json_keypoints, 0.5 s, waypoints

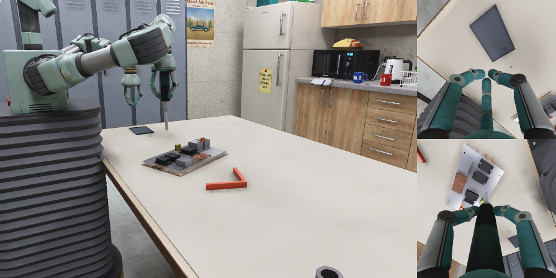R 436 -230 261, 1 0 -100, -40 91 -1, 27, tips 0 -23 146, 18 11 146, -18 10 146. L 443 240 160, 0 1 -100, 100 -8 0, 7, tips 0 12 147, 10 -6 147, -10 -6 147. Base. Camera -12 -1334 421, 48 83 -27, 87 -50 1
{"right": {"points": [434.0, -229.7, 381.1, 445.1, -251.3, 261.3, 426.2, -208.4, 261.0], "thumb": [0.0, -22.6, 146.4], "index": [18.3, 10.5, 146.3], "middle": [-17.9, 10.0, 145.7]}, "left": {"points": [443.7, 239.3, 279.9, 457.2, 239.2, 159.9, 429.8, 241.3, 159.9], "thumb": [0.0, 12.0, 146.7], "index": [9.7, -5.7, 146.5], "middle": [-10.4, -5.7, 146.7]}, "base": [0.0, 0.0, 0.000]}

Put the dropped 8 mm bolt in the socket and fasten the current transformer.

{"right": {"points": [435.0, -229.1, 382.3, 441.8, -244.8, 262.4, 428.9, -215.4, 262.2], "thumb": [-1.0, 8.5, 128.3], "index": [-14.8, -12.3, 119.3], "middle": [16.1, -14.8, 114.7]}, "left": {"points": [477.1, 174.2, 226.6, 487.0, 184.5, 106.7, 466.8, 165.2, 106.6], "thumb": [0.0, 11.7, 147.0], "index": [10.0, -5.9, 146.7], "middle": [-10.7, -6.0, 146.9]}, "base": [0.0, 0.4, 0.000]}
